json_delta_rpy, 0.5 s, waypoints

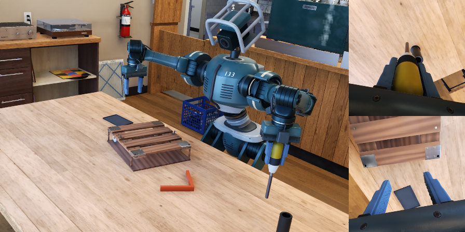R 420 -258 252, 1 0 -100, 99 -13 1, 59. L 496 569 274, 1 0 -100, -71 70 -1, 35. Base. Camera 1475 1106 803, -65 -67 -36, -73 68 8

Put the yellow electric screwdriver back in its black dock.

{"right": {"position": {"x": 0.3, "y": -0.2, "z": 0.0}}, "left": {"position": {"x": -0.4, "y": -0.7, "z": 0.7}, "rotation": {"roll": -0.1, "pitch": 0.2, "yaw": 0.1}, "grip": 0.00}, "base": {"forward": 0.0, "left": 66.5, "turn_left": 0.0}}
